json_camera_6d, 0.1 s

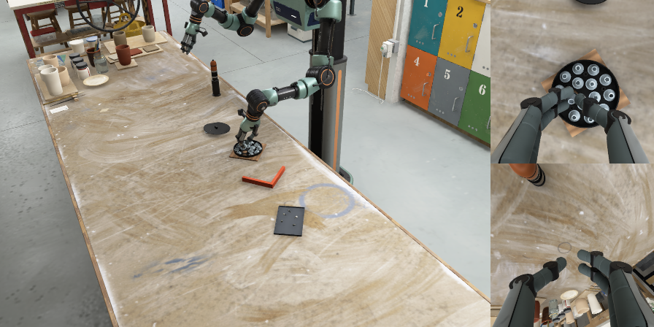R -296 -579 2370, -31 82 48, -38 35 -86, 16, tips 0 -17 146, 12 16 147, -12 16 147. L -1 -89 1982, -21 66 72, 80 -31 51, 4, tips 0 12 145, 12 -6 146, -12 -11 147. Base. Camera 1108, -6 -82 -57
{"right": {"position": [-0.296, -0.579, 2.370], "rotation": [0.873, 0.446, -0.199, -0.376, 0.353, -0.857], "gripper": 0.016, "thumb": [0.000, -0.017, 0.146], "index": [0.012, 0.016, 0.147], "middle": [-0.012, 0.016, 0.147]}, "left": {"position": [-0.001, -0.089, 1.982], "rotation": [-0.562, -0.682, 0.468, 0.801, -0.307, 0.514], "gripper": 0.004, "thumb": [0.000, 0.012, 0.145], "index": [0.012, -0.006, 0.146], "middle": [-0.012, -0.011, 0.147]}, "base": [0.000, 0.000, 0.000]}

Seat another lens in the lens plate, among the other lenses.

{"right": {"position": [-0.296, -0.579, 2.370], "rotation": [0.873, 0.446, -0.198, -0.376, 0.354, -0.856], "gripper": 0.017, "thumb": [0.000, -0.018, 0.145], "index": [0.012, 0.016, 0.147], "middle": [-0.012, 0.017, 0.147]}, "left": {"position": [-0.001, -0.086, 1.984], "rotation": [-0.562, -0.681, 0.470, 0.801, -0.306, 0.515], "gripper": 0.000, "thumb": [0.000, 0.009, 0.145], "index": [0.012, -0.006, 0.146], "middle": [-0.012, -0.007, 0.146]}, "base": [0.000, 0.000, 0.000]}
